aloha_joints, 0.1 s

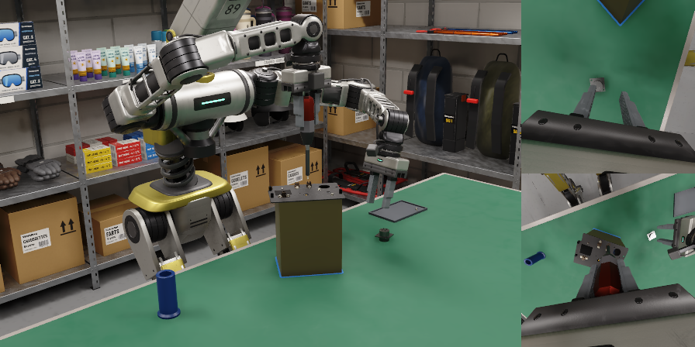R joints 118 3 -89 77 -63 98 -99, 397 56 1106, 0 0 -100, 9 100 0, 33. L joints 72 61 -78 98 -86 80 -60, 443 266 862, -2 -25 -97, -100 8 0, 43. Torso joints 372. Base. Camera 1397 -947 1420, -73 62 -30, 66 75 -4
[1.260, 1.068, -1.365, 1.714, -1.506, 1.394, -1.046, 0.39, 2.061, 0.045, -1.558, 1.343, -1.100, 1.708, -1.721, 0.30, 0.372, 0.000, 0.000, 0.000]

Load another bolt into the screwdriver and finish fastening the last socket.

[1.303, 1.004, -1.412, 1.681, -1.649, 1.476, -0.991, 0.36, 2.063, 0.045, -1.557, 1.343, -1.098, 1.709, -1.720, 0.21, 0.372, 0.000, 0.000, 0.000]
